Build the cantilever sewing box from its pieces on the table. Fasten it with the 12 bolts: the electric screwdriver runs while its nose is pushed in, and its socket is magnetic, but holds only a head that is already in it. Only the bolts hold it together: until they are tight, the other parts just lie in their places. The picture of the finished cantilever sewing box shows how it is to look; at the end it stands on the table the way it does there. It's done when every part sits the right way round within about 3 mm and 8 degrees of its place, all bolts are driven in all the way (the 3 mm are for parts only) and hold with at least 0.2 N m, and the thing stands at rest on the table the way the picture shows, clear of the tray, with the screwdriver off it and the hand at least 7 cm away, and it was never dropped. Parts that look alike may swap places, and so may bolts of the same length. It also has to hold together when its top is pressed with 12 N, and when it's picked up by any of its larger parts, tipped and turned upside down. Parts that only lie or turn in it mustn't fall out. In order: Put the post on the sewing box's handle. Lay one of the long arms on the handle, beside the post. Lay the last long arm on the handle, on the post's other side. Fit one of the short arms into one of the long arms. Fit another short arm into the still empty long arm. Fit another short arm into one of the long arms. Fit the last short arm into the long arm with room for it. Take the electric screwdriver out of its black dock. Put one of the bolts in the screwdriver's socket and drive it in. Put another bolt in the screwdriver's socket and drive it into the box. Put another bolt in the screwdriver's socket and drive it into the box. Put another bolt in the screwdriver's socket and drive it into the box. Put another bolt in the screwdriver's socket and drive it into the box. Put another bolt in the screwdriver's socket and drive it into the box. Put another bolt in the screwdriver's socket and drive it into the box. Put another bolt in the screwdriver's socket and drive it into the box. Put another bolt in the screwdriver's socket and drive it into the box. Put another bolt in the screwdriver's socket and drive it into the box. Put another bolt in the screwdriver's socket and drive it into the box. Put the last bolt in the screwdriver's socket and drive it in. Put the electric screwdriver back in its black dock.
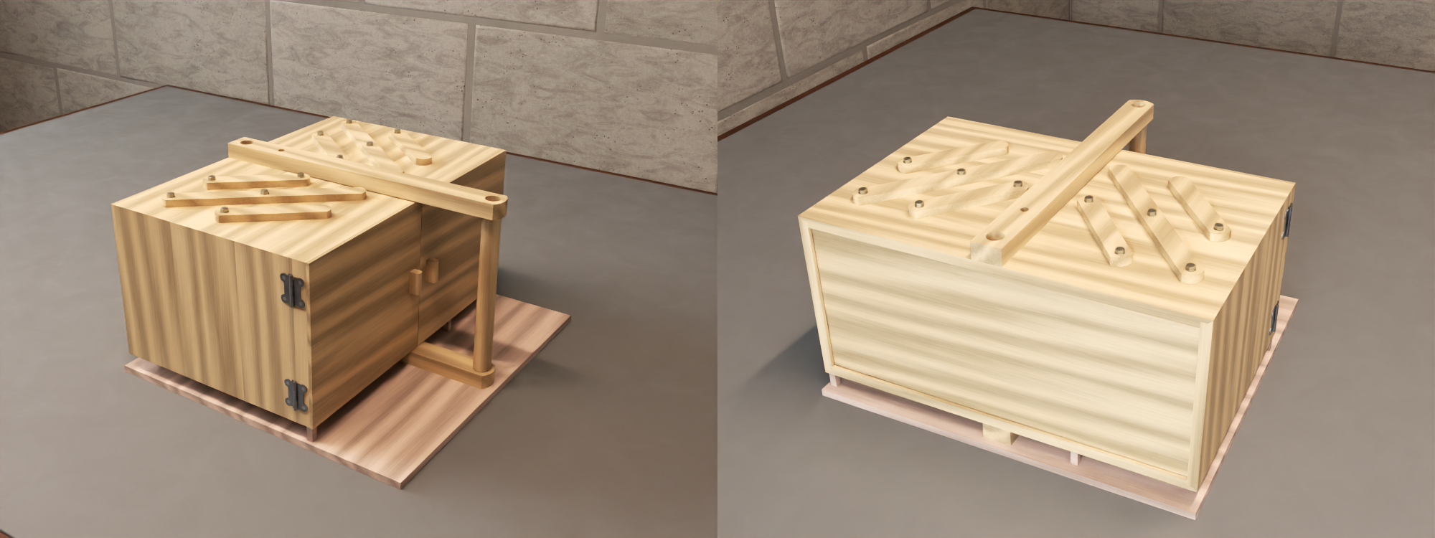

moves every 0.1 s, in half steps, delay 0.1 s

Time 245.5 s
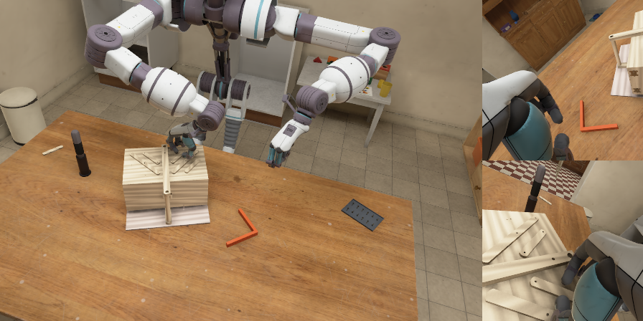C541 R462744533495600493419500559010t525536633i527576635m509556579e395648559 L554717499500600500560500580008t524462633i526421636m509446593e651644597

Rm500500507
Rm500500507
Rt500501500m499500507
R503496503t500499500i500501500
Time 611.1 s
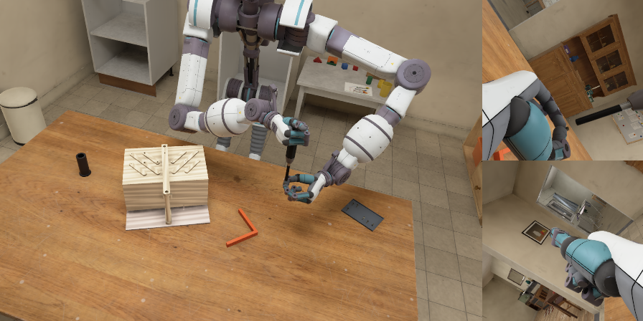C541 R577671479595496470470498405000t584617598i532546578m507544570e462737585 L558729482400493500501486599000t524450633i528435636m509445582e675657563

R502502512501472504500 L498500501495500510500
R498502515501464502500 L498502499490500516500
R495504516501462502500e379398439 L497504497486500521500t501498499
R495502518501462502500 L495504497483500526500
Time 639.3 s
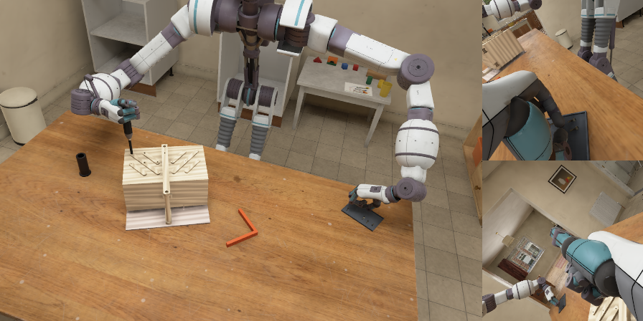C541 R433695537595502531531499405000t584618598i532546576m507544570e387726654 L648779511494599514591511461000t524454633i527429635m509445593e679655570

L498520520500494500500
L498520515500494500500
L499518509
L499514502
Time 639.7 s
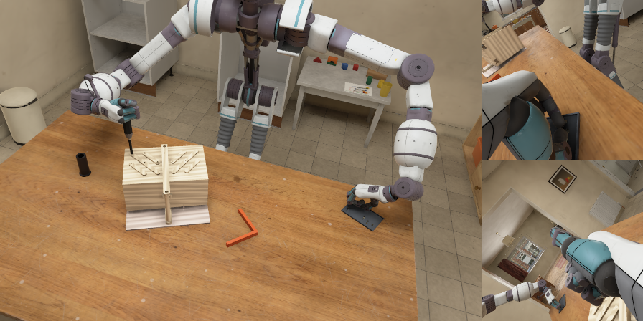C541 R432695537595502531531499405000t584618598i532546576m507544570e387726654 L648783515494599514593511465000t524454633i527429635m509445593e680656571

L498510499
L499506498
L500506500
hold
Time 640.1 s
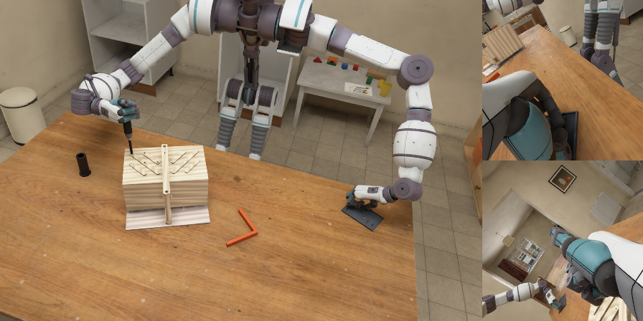C541 R432695537595502531531499405000t584618598i532546576m507544570e387726654 L648785515494599514593511465000t524453633i527429635m509445593e680656571

hold
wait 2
Lt500499501i500503500
Lt500497501i500505500
Li501505500
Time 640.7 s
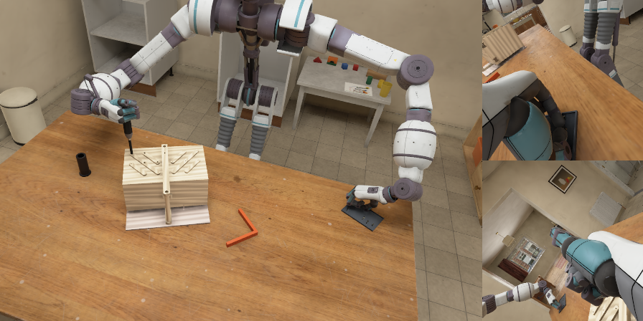C541 R432695537595502531531499405000t584618598i532546576m507544570e387726654 L648785515494599514593510465000t524452632i527431635m509445593e680656571

Lt500497501
Lt500501500m500500499
Lt500499499i500503498m500500497
Lt501498498i501504497m500501496
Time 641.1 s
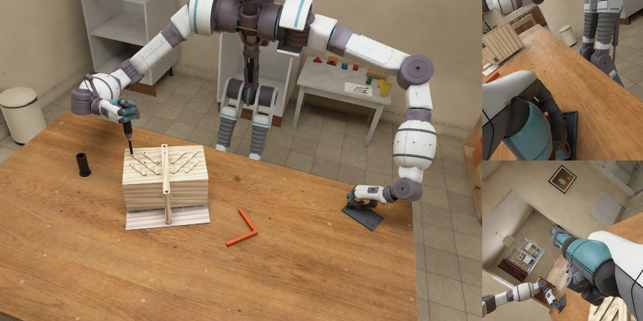C541 R432695537595502531531499405000t584618598i532546576m507544570e387726654 L648785515494599514593510465000t524451633i528433636m509445593e680656571

Lm500501496
Lt501497499m500500496
L498500501t500498500i500502500m500500496
L498494501m500500496
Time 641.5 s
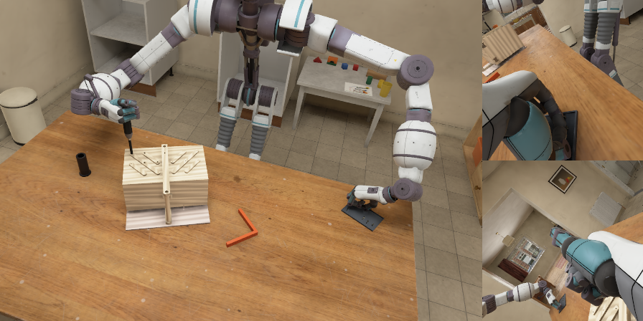C541 R432695537595502531531499405000t584618598i532546576m507544570e387726654 L648785515494599514593511465000t524451632i528435634m509446587e680656571

L498488499i500502499m500500496
L499484498
L500480500i500503499m500499498
L501482502
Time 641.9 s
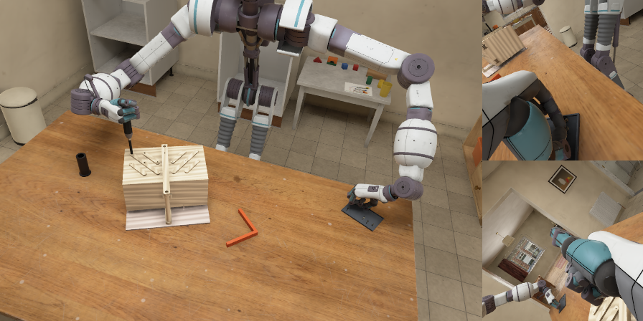C541 R432695537595502531531499405000t584618598i532546576m507544570e387726654 L648783515494599514593511465000t524451633i528435635m509446583e681655572

L500488500t501497499
hold
hold
hold
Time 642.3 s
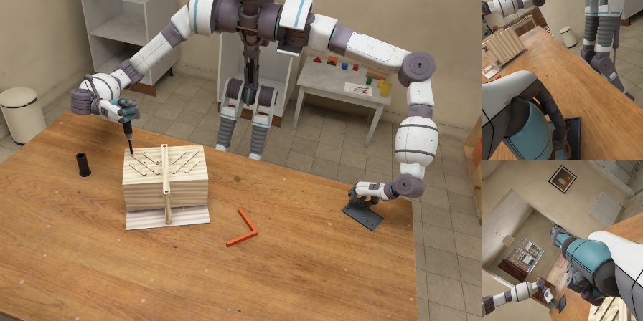C541 R432695537595502531531499405000t584618598i532546576m507544570e387726654 L648780515494599514593511465000t524451633i528435636m509445582e681655574

hold
hold
R498502499503500495500i500502495m500504494
R499500498i500503499m500504499
Ri500509507m500509511
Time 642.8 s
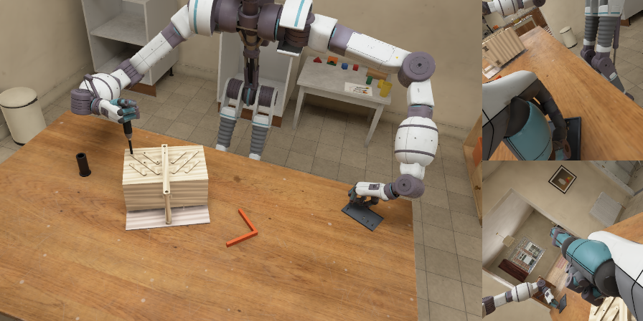C541 R432695537595501531531499405000t584618598i532545576m507544569e387727654 L648780515494599514593511465000t524451633i528435636m509445582e681655574

Ri500514514m500517523
R498504501i500516513
Ri500513507m500514514
Ri500508500m501511507
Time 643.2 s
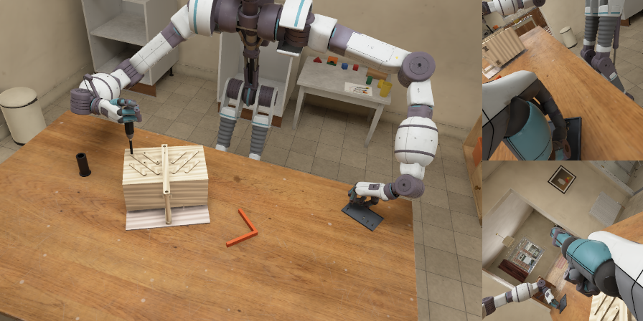C541 R432694537595501531531500405000t583618598i532560594m507555591e386726654 L648780515494599514593511465000t524451633i528435636m509445582e681655574

Ri500505497m500511505
Ri500503494m500511504
Ri500502493
R499506498i500502499m500504502
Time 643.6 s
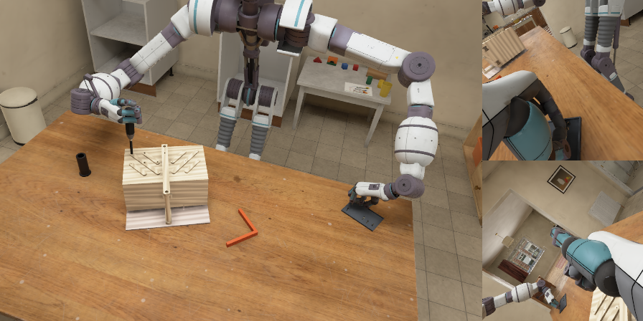C541 R432694537595501531531500405000t583618598i532566598m507563598e386726654 L648780515494599514593511465000t524451633i528435636m509445582e681655574

R499510498i500500499m500502501
R499514498t498501500i500500499m500501500
R499514498t496501500i500500499
R499510498i500500499
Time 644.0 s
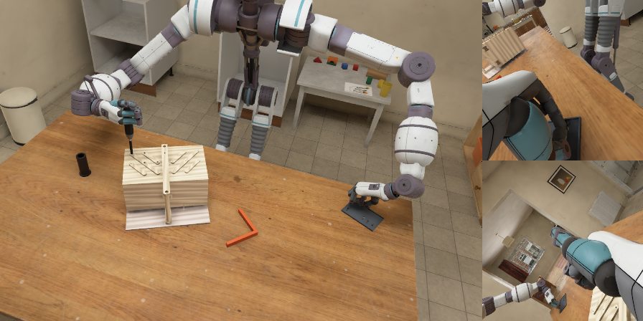C541 R432696537595501531531500405000t582619598i532566598m507565599e387727654 L648780515494599514593511465000t524451633i528435636m509445582e681655574

R499508498t496502499m500500499
Rt500501500
Rt504499501i500499499m500499498
Rm500500499
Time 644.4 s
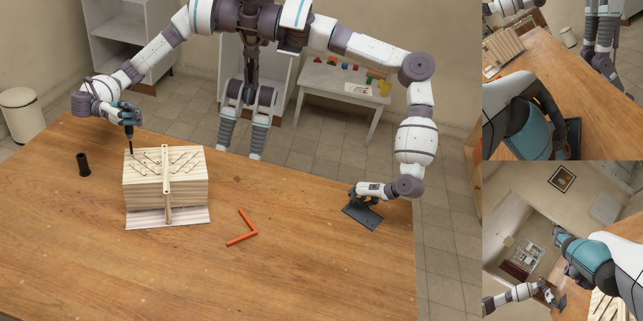C541 R432697537595501531531499405000t581619598i532566598m507565598e387727654 L648780515494599514593511465000t524451633i528435636m509445582e681655574

Rm500500498
Ri500499497m500499497
Li501503498
Rt497501500
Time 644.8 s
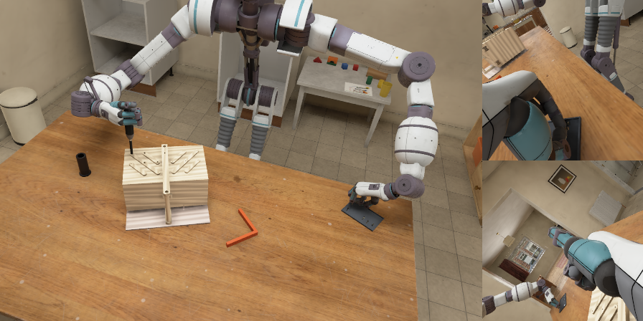C541 R432696537595501531531499405000t586617599i532565598m507563597e387727654 L648780515494599514593511465000t524451633i528435636m509445582e681655574

Ri500499496m500499496
R498504501
Ri500499496m500499496
Ri500499496m500499496
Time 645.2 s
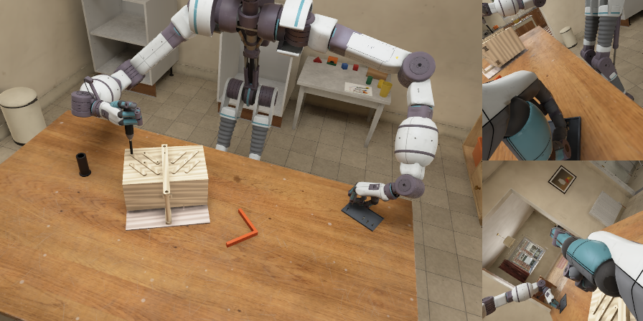C541 R432696537595501531531499405000t583618598i532563596m507562596e387727654 L648780515494599514593511465000t524451633i528435635m509445582e681655574

hold
Ri500499496m500499496
hold
Rm500499496
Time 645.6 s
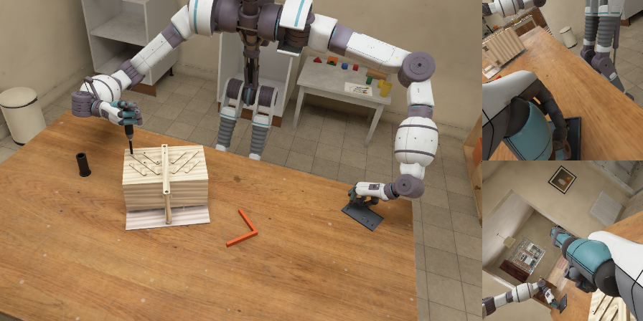C541 R432696537595500531531499405000t584618598i532561595m507560594e387727654 L648780515494599514593511465000t524451633i528435635m509445582e681655574

Ri501499496
Rm500499496
hold
Ri500499496m500499496
